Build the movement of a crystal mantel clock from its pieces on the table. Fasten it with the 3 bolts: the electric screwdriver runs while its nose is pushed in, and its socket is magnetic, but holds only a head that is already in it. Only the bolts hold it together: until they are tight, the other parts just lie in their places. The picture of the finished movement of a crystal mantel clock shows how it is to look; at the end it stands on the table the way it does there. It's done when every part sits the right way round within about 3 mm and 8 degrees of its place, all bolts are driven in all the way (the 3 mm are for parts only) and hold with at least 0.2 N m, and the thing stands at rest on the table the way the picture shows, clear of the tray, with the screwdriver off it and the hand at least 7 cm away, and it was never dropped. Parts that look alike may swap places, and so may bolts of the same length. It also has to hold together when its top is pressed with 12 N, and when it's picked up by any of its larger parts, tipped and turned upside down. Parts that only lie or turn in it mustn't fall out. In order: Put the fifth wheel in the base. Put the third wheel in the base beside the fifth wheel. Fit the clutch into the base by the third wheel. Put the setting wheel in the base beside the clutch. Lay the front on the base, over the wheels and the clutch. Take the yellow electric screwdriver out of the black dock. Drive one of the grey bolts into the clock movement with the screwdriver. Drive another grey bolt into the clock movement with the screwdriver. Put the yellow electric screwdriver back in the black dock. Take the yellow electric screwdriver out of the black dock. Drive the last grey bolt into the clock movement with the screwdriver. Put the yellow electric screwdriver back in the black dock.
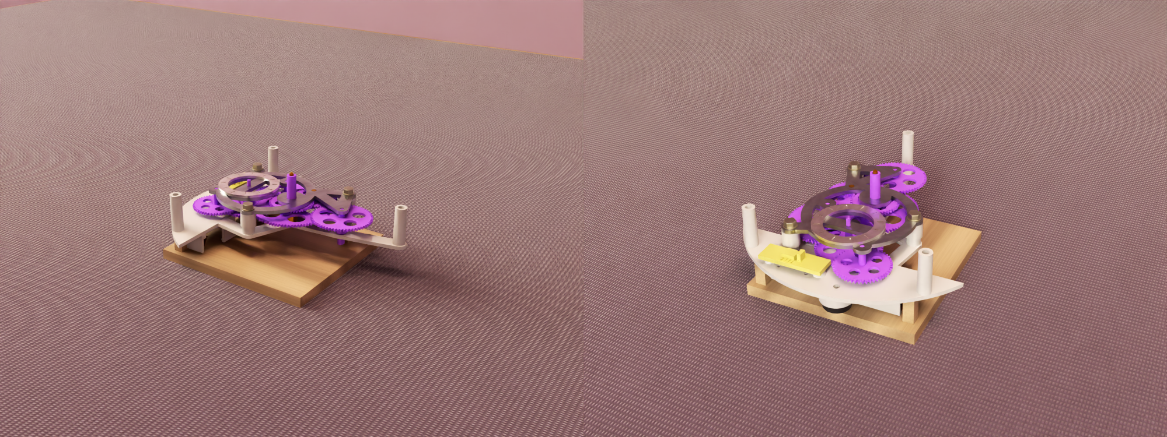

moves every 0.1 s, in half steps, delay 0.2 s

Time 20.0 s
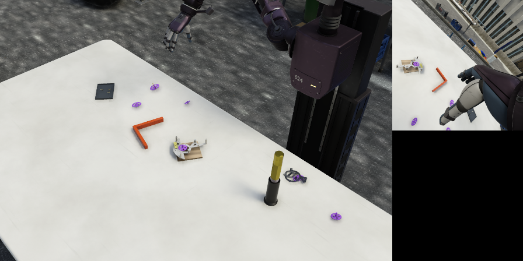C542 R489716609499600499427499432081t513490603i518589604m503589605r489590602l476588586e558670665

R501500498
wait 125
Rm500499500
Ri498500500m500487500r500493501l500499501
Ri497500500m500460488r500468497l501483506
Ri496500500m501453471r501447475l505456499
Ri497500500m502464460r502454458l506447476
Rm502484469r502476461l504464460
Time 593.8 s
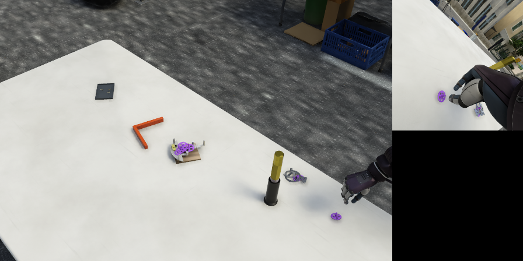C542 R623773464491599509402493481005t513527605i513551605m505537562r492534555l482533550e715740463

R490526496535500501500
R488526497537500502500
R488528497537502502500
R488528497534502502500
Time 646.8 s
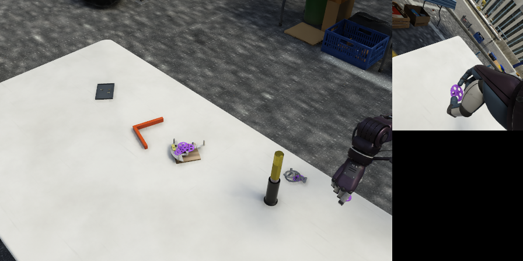C542 R605735436501600509441508419017t514519591i514558591m505538554r492535548l482534544e673703483

R558468463504440498500e482426514
R551476471503452499500t500503499e488446509
R539484479503466499500
R524492489501480498500
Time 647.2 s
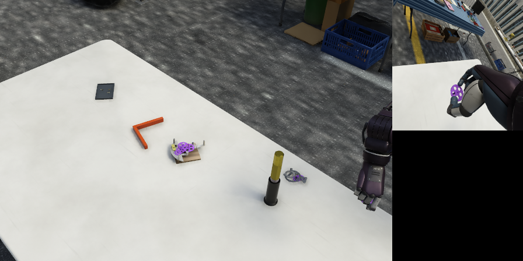C542 R615727428497599513481512403016t514519591i514557591m505538554r492535548l482534544e668685488

R512496496i500497499e500492500
Rt500502499m500499501
Ri500498499r500500501l500500501
Rt500501499m500499502
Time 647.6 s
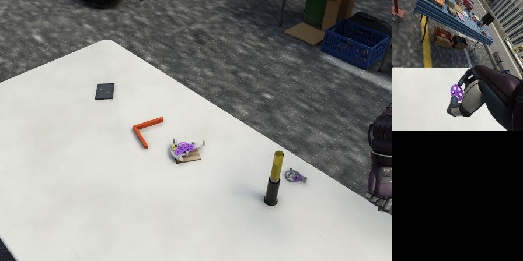C542 R618726426496599513493513401016t514519591i514558591m505538554r492535548l482534544e667681488

Rr500500502
Rm500500502l501500501
hold
Rt500502499
Ri501497499
Rm500500499
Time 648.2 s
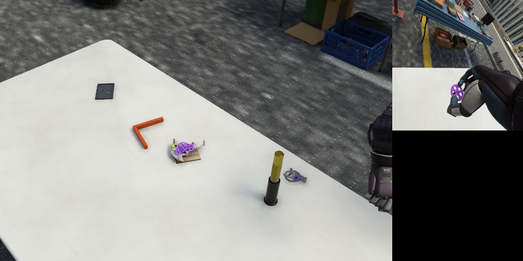C542 R618726426496599513493513401015t514519591i514558591m505537557r492535550l482534546e667681488

Rr500500499
Ri500497499
hold
hold
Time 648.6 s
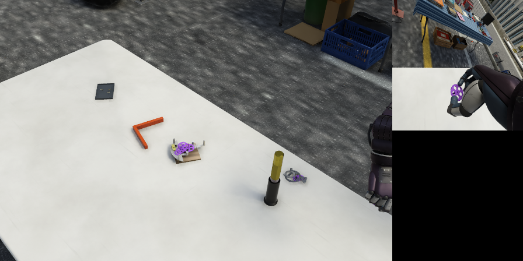C542 R618726426496599513493513401015t514520591i515558591m505537556r492535550l482534546e667681488

hold
hold
Rt500501499
hold
hold
hold
hold
Rt500502499
hold
hold
hold
hold
hold
hold
hold
Rt500501499
hold
hold
hold
Rt500502499
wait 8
Rt500501499
hold
hold
hold
Rt500502499
hold
B500498500
B499494500
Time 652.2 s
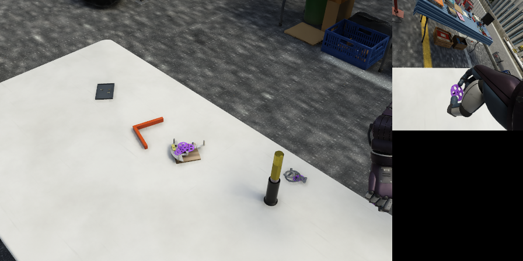C542 R618726426496599513493513401015t514520591i514558591m505537556r492535550l482534546e667681488

B498489500
B498485500
B498480500
B497476500
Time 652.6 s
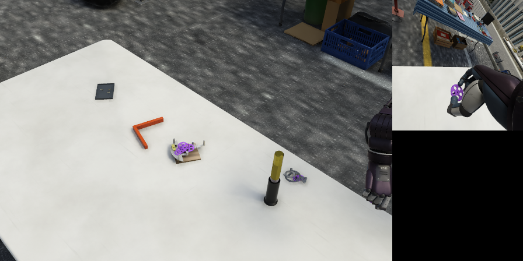C542 R616726428496599513493513401015t514520591i514558591m505537556r492535550l482534546e665681490

B496472500
Rt500501499 B495467500
B495464500
B495460500
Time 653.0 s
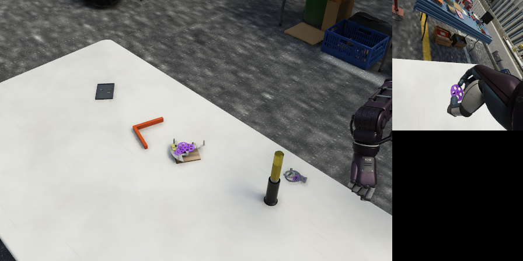C542 R609726436496599513493513401015t514520591i514558591m505537556r492535550l482534546e658681497

B494457500
Rt500502499 B494453501
B493451501
B493448500
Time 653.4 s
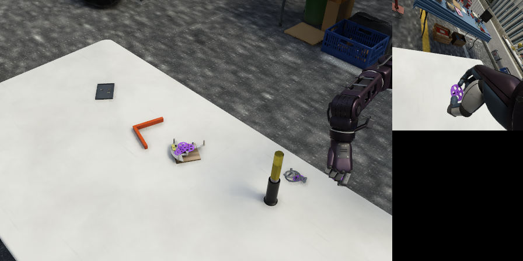C542 R596726449496599513493513401015t514520591i514558591m505537556r492535550l482534546e646681510

B493446500
B493444500
B492442500
B492441500
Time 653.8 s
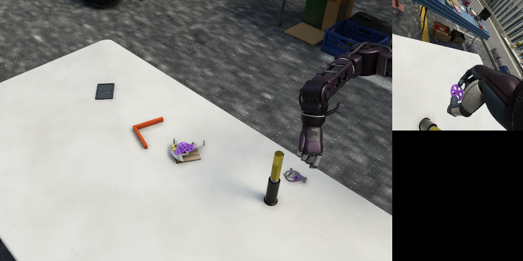C542 R580726466496599513493513401015t514520591i514558591m505537556r492535550l482534546e630681526

B492441500
B492440500
Rt500501499 B491439501
B491439501
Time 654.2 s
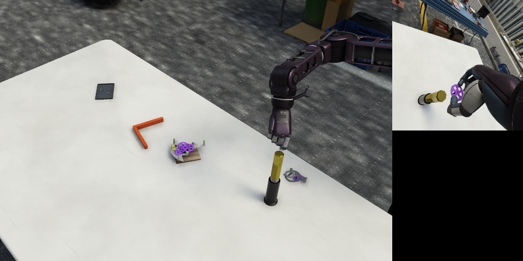C542 R562726484496599513493513401015t514520591i514558591m505537556r492535550l482534546e613681545

B492439500
B492440500
Rt500502499 B492442500
B492444500
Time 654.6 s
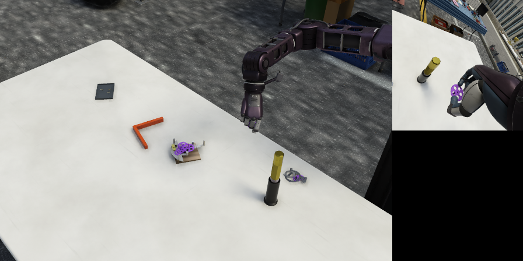C542 R544726504496599513493513401015t514520591i514558591m505537556r492535550l482534546e594681564

B493445500
B493447501
B493450500
B493452500
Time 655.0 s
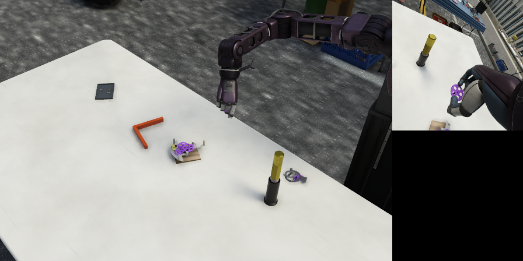C542 R527726521496599513493513401015t514520591i514558591m505537556r492535550l482534546e577681582

B494455500
B495460500
B495464500
Rt500501499 B496467500
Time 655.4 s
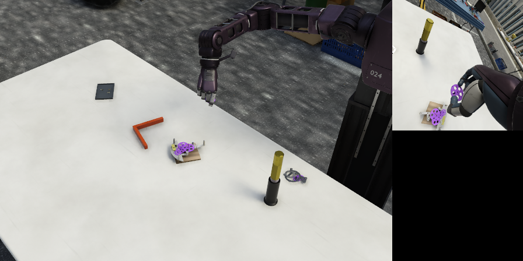C542 R513726536496599513493513401015t514520591i514558591m505537556r492535550l482534546e562681597

B496470500
B497475500
B497480501
Rt500502499 B498484500
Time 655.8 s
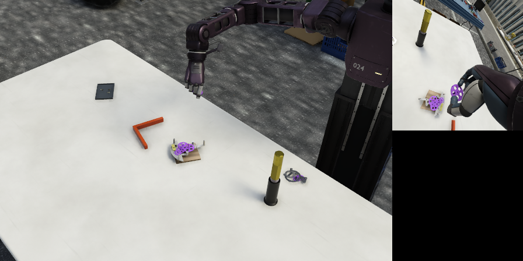C542 R503726546496599513493513401015t514520591i514558591m505537556r492535550l482534546e552681608

B498488500
B499493500
hold
hold
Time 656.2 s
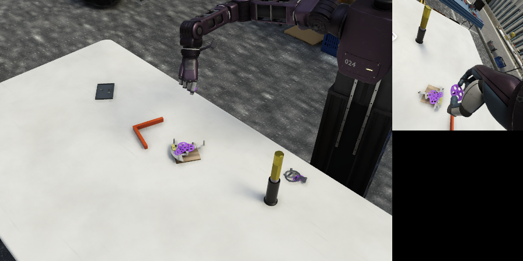C542 R499726550496599513493513401015t514520591i514558591m505537556r492535550l482534546e547681613

hold
hold
hold
R500500500
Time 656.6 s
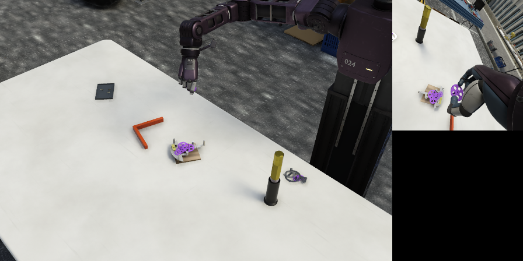C542 R499726550496599513494513401015t514520591i514558591m505537556r492535550l482534546e546681613

Rt500501499
hold
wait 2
Rt500502499
hold
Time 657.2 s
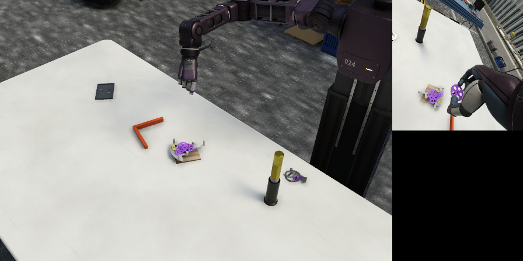C542 R498726551496599513493513401015t514520591i514558591m505537556r492535550l482534546e546681613

hold
hold
hold
hold
hold
hold
hold
Rt500501499
hold
hold
hold
Rt500502499
hold
hold
hold
hold
hold
hold
hold
hold
Rt500501499
hold
hold
hold
Rt500502499
hold
hold
hold
hold
hold
hold
hold
hold
Rt500501499
hold
hold
hold
Rt500502499
hold
hold
hold
hold
hold
hold
hold
hold
Rt500501499
hold
hold
hold
Rt500502499
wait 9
Rt500501499
hold
hold
R503500499
R504508498t500502499
R504516498
R502522497
R502526497
R503526495
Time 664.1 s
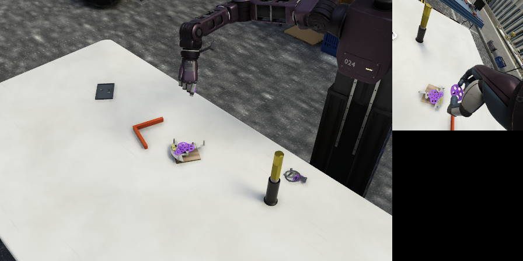C542 R499728550496599513494513401015t514520591i514558591m505537556r492535550l482534546e547681613

R505526496
R505524496
R505526496
R505526496t500501499
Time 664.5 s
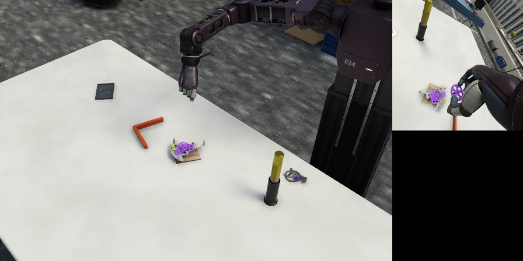C542 R499733550496599513493513401015t514520591i514558591m505537556r492535550l482534546e546682613

R505526496500498500500
R505526496e498504496
R504526498
R504524498t500502499
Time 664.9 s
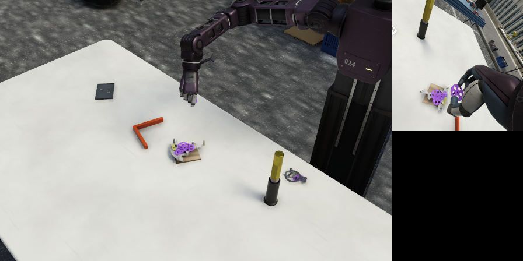C542 R500739549496599513494513401015t514520591i514558591m505537556r492535550l482534546e547684612

R507526497
R507526497
R505528496
R503528495
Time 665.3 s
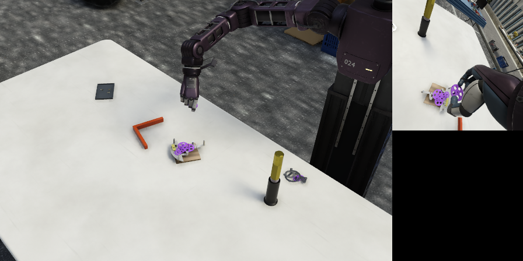C542 R500744549496599513494513401015t514520591i514558591m505537556r492535550l482534546e547685612

R504526493
R505526496
R505524496500500500500t500501499
R507526497
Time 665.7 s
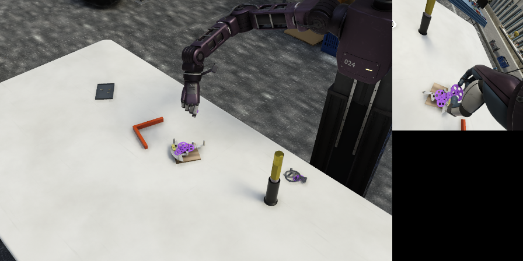C542 R501750548496599513494513401015t514520591i514558591m505537556r492535550l482534546e547689610

R506526494
R505526496
R504528498
R504526498t500502499
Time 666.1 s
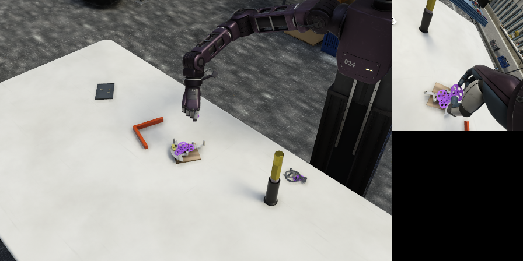C542 R501755548496599513494513401015t514520591i514558591m505537556r492535550l482534546e548693609

R504524498
R505526496
R505526496500498500500
R506526494
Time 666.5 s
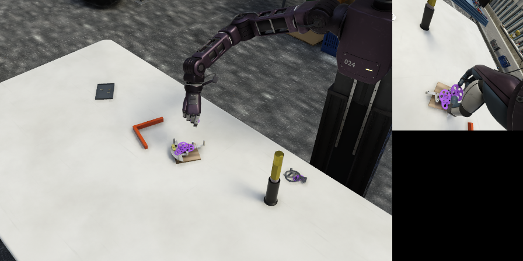C542 R502760547497599513494513401015t514520591i514558591m505537556r492535550l482534546e549697608

R505526496
R505526496t500501499
R504526498
R504526498
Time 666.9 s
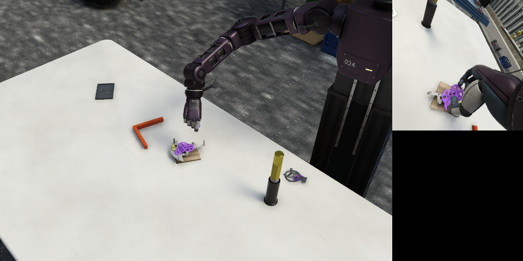C542 R502766547497599513495513401015t514520591i514558591m505537556r492535550l482534546e550701606

R505526496501500498500
R505526496
R505526496t500502499
R502526497
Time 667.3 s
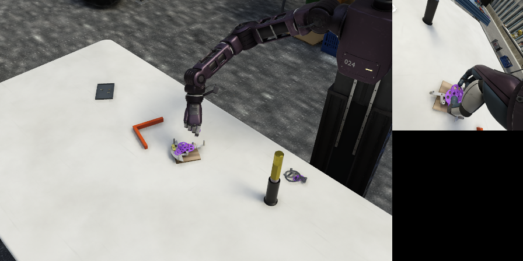C542 R503771546497599513495513401015t514520591i514558591m505537556r492535550l482534546e550704604

R502526497
R502526497
R502526497
R504526498
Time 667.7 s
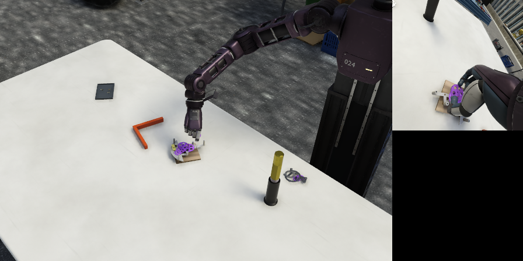C542 R503777546498599513495513401015t514520591i514558591m505537556r492535550l482534546e551707602

R503526499t500501499
R502524501
R500524500
R501522498
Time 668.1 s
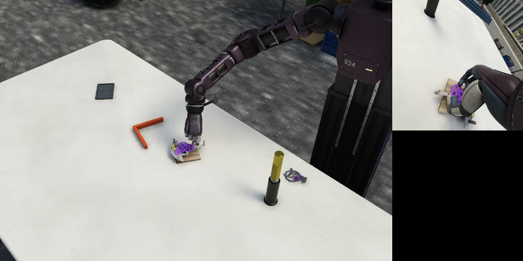C542 R503782546498599513495513401015t514520591i514558591m505537556r492535550l482534546e552711599

R503520499
R503512499
hold
Rt500502499
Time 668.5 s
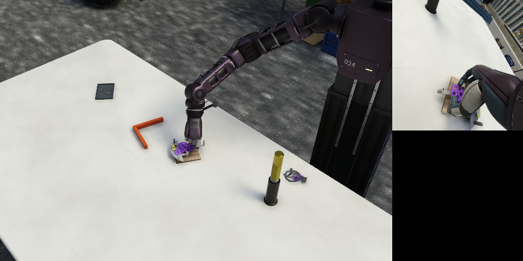C542 R503786546498599513495513401015t514520591i514558591m505537556r492535550l482534546e553713597

hold
hold
hold
hold
Rt500501499
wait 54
R503500499501500503500
R501500498501498506500
R501500498501498506500
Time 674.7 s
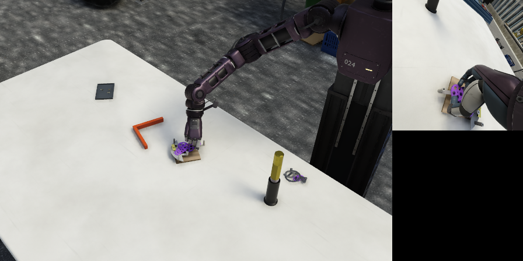C542 R503787546497599513495513401015t514520591i514558591m505537556r492535550l482534546e553713596

R501502498501498506500
R503502499500500504500
hold
hold
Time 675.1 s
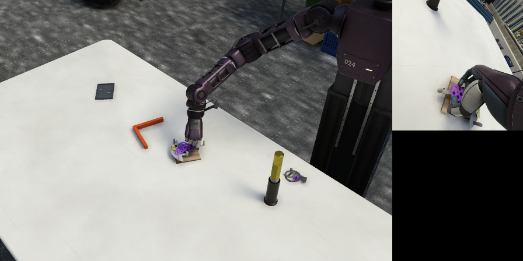C542 R503787545494599514496514401015t514520591i514558591m505537556r492535550l482534546e553713597

R501500498
hold
R502500497
R501500498
hold
Rt500502499
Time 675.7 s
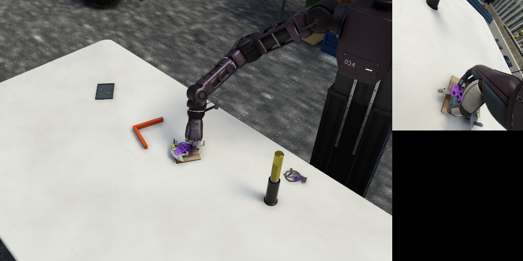C542 R503787545493599514495513401015t514520590i514558591m505537556r492535550l482534546e554714597

R503500499
hold
hold
hold
hold
